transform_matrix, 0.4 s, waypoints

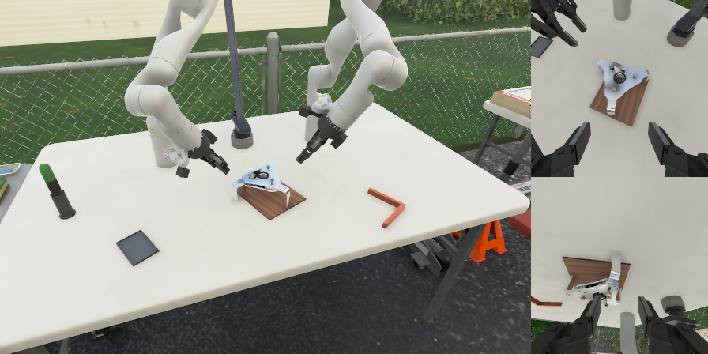R 404 -170 165, -27 49 -83, -87 -50 -1, 51. L 488 85 214, -38 -39 -84, -71 70 0, 76. Camera 1204 -267 679, -78 24 -58, 30 95 0
right matrix: 0.415 -0.868 -0.273 0.404 -0.717 -0.496 0.490 -0.170 -0.560 -0.007 -0.828 0.165; gripper: 0.051
left matrix: -0.591 -0.710 -0.384 0.488 -0.594 0.705 -0.389 0.085 0.547 -0.002 -0.837 0.214; gripper: 0.076

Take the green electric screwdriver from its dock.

right matrix: 0.461 -0.864 -0.203 0.370 -0.788 -0.504 0.353 -0.313 -0.408 -0.003 -0.913 0.186
left matrix: -0.591 -0.710 -0.384 0.488 -0.594 0.705 -0.388 0.085 0.546 -0.001 -0.838 0.214
